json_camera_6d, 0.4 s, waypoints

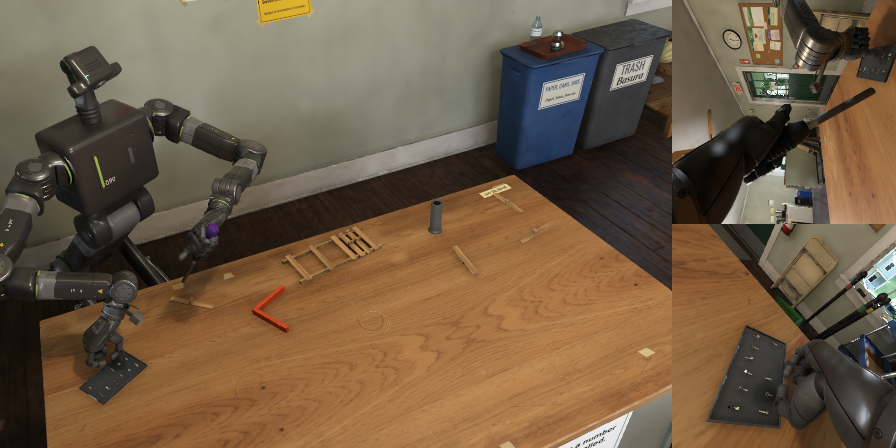R -609 369 1597, 5 80 60, -76 42 -50, 3, tips 18 34 106, 18 60 108, 6 43 74, -10 40 66, -21 39 59. L -324 97 1534, 34 89 -30, 75 -7 65, 0, tips 64 -97 79, 21 -34 81, 5 -28 68, -11 -27 64, -29 -45 75. Base. Camera 2001, -5 -80 -59
{"right": {"position": [-0.609, 0.369, 1.597], "rotation": [0.654, 0.428, -0.624, -0.755, 0.421, -0.503], "gripper": 0.003, "thumb": [0.018, 0.034, 0.106], "index": [0.018, 0.060, 0.108], "middle": [0.006, 0.043, 0.074], "ring": [-0.010, 0.040, 0.066], "little": [-0.021, 0.039, 0.059]}, "left": {"position": [-0.324, 0.097, 1.534], "rotation": [-0.561, 0.448, 0.696, 0.753, -0.071, 0.654], "gripper": 0.000, "thumb": [0.064, -0.097, 0.079], "index": [0.021, -0.034, 0.081], "middle": [0.005, -0.028, 0.068], "ring": [-0.011, -0.027, 0.064], "little": [-0.029, -0.045, 0.075]}, "base": [0.000, 0.000, 0.000]}

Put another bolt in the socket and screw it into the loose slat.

{"right": {"position": [-0.627, 0.378, 1.589], "rotation": [0.612, 0.448, -0.652, -0.790, 0.396, -0.469], "gripper": 0.003, "thumb": [0.018, 0.034, 0.106], "index": [0.018, 0.060, 0.108], "middle": [0.006, 0.043, 0.074], "ring": [-0.010, 0.040, 0.065], "little": [-0.021, 0.039, 0.059]}, "left": {"position": [-0.324, 0.096, 1.534], "rotation": [-0.562, 0.445, 0.697, 0.754, -0.072, 0.653], "gripper": 0.000, "thumb": [0.064, -0.096, 0.080], "index": [0.021, -0.034, 0.078], "middle": [0.005, -0.029, 0.065], "ring": [-0.011, -0.028, 0.061], "little": [-0.029, -0.045, 0.074]}, "base": [0.000, 0.000, 0.000]}
